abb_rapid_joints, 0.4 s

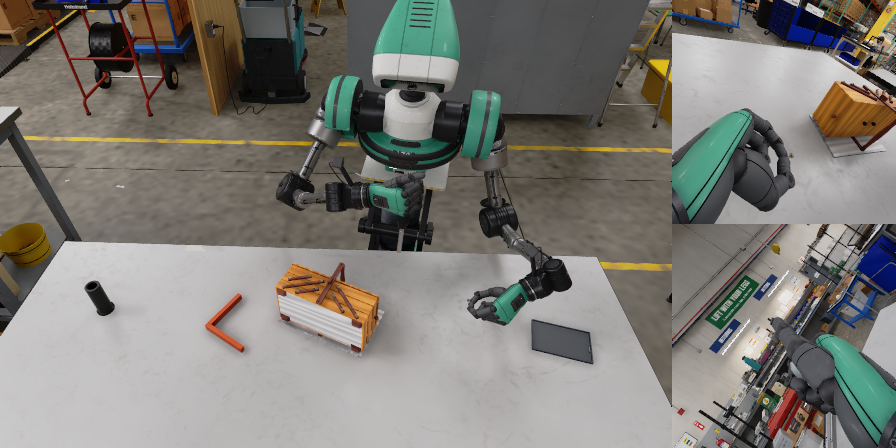R joints 56 19 -33 103 120 -45 40, 442 89 431, -62 75 21, 78 61 13, 0, tips 68 94 80, 21 33 68, 5 30 60, -11 27 55, -27 34 66. L joints 26 16 21 93 72 -94 5, 517 241 110, -19 -82 -54, -98 21 2, 0, tips 18 -41 106, 19 -53 107, 6 -45 63, -10 -43 56, -22 -42 51. Torso joints 203. Base. Camera 1273 101 1053, -70 -19 -69, -26 97 -1
T_ROB_R: MoveAbsJ [55.8,19.4,-33.5,103.0,119.7,-45.5,40.0], vmax, fine, tool0;
T_ROB_R: g_MoveTo 0.0;
T_ROB_R: Set_thumb [67.9,94.2,79.6];
T_ROB_R: Set_index [21.4,32.8,67.8];
T_ROB_R: Set_middle [4.8,29.7,59.5];
T_ROB_R: Set_ring [-11.3,27.3,54.8];
T_ROB_R: Set_little [-27.3,33.9,66.1];
T_ROB_L: MoveAbsJ [26.1,16.5,20.9,93.1,72.4,-93.5,4.6], vmax, fine, tool0;
T_ROB_L: g_MoveTo 0.0;
T_ROB_L: Set_thumb [17.8,-40.6,105.7];
T_ROB_L: Set_index [19.0,-53.3,107.3];
T_ROB_L: Set_middle [6.5,-44.7,62.6];
T_ROB_L: Set_ring [-10.1,-43.3,55.5];
T_ROB_L: Set_little [-21.8,-41.7,50.6];
Set_torso [203.4];
Set_base [0.0,0.0,0.0];

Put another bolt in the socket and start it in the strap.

T_ROB_R: MoveAbsJ [54.9,18.4,-32.9,101.1,121.8,-49.1,36.9], vmax, fine, tool0;
T_ROB_R: Set_thumb [64.4,95.7,79.5];
T_ROB_R: Set_index [21.8,33.6,64.1];
T_ROB_R: Set_middle [4.8,31.9,58.1];
T_ROB_R: Set_ring [-11.2,28.4,52.3];
T_ROB_R: Set_little [-27.8,34.8,62.8];
T_ROB_L: MoveAbsJ [27.4,12.3,12.4,87.6,86.6,-91.5,10.0], vmax, fine, tool0;
T_ROB_L: Set_thumb [18.0,-45.5,103.2];
T_ROB_L: Set_index [19.3,-48.6,104.9];
T_ROB_L: Set_middle [6.4,-44.0,63.3];
T_ROB_L: Set_ring [-10.2,-43.6,55.3];
T_ROB_L: Set_little [-21.4,-41.5,51.0];
Set_base [0.1,0.0,0.0];
